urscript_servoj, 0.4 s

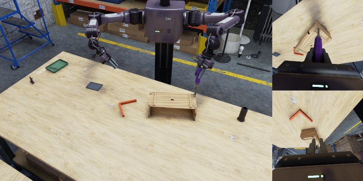R joints 93 74 -85 93 -79 38 31, 484 -291 263, 5 65 -76, -100 8 0, 14. L joints 121 60 -112 99 -71 20 84, 547 259 286, 25 -29 -93, 76 65 0, 28. Torso joints 704. Base. Camera 1763 127 1189, -74 -16 -65, -18 98 -4
servoj([1.6283, 1.2839, -1.4815, 1.6220, -1.3778, 0.6585, 0.5360]) # right
rq_move(222) # right
servoj([2.1182, 1.0418, -1.9509, 1.7293, -1.2389, 0.3450, 1.4596]) # left
rq_move(190) # left
set_torso([0.704])
set_base([0.000, 0.000, 0.0000])

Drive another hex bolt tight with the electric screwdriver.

servoj([1.6286, 1.2823, -1.4816, 1.6202, -1.3783, 0.6583, 0.5362]) # right
servoj([2.1097, 1.0455, -1.9545, 1.7314, -1.2283, 0.3398, 1.4537]) # left
rq_move(255) # left
set_base([0.000, 0.000, -0.0004])
